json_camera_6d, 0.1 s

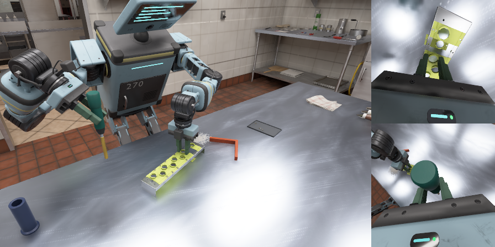R -248 -20 636, 72 62 30, -6 49 -87, 29. L -10 108 908, -1 87 50, 87 25 -43, 26. Base. Camera 601, 0 -87 -49
{"right": {"position": [-0.248, -0.020, 0.636], "rotation": [0.686, -0.610, -0.396, -0.063, 0.492, -0.868], "gripper": 0.029}, "left": {"position": [-0.010, 0.108, 0.908], "rotation": [0.493, -0.430, 0.756, 0.870, 0.249, -0.426], "gripper": 0.026}, "base": [0.000, 0.000, 0.000]}

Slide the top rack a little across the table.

{"right": {"position": [-0.248, -0.020, 0.636], "rotation": [0.686, -0.611, -0.396, -0.063, 0.492, -0.868], "gripper": 0.000}, "left": {"position": [-0.008, 0.109, 0.907], "rotation": [0.492, -0.430, 0.757, 0.871, 0.247, -0.425], "gripper": 0.020}, "base": [0.000, 0.000, 0.000]}
